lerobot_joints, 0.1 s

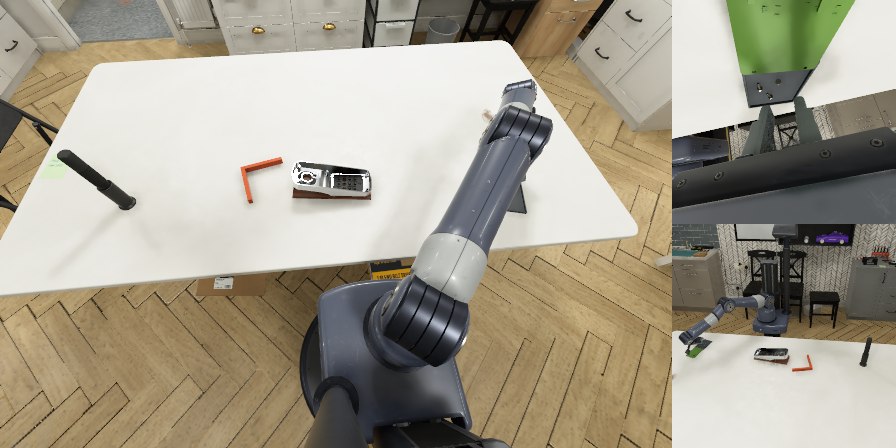R joints 37 81 24 -32 110 -46, 436 -426 48, -72 -9 -69, 13 -99 0, 26. Torso joints 430. Base. Camera 5 146 676, 46 -4 -88, -10 -100 0
{"j1.pos": 37.0, "j2.pos": 80.6, "j3.pos": 23.7, "j4.pos": -32.5, "j5.pos": 110.2, "j6.pos": -46.0, "grip.pos": 23, "t1.pos": 430.0, "forward.pos": 0.0, "left.pos": 0.0, "turn_left.pos": 0.0}

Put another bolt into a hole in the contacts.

{"j1.pos": 37.0, "j2.pos": 80.8, "j3.pos": 23.2, "j4.pos": -32.5, "j5.pos": 110.4, "j6.pos": -46.1, "grip.pos": 23, "t1.pos": 430.0, "forward.pos": 0.1, "left.pos": 0.0, "turn_left.pos": 0.0}
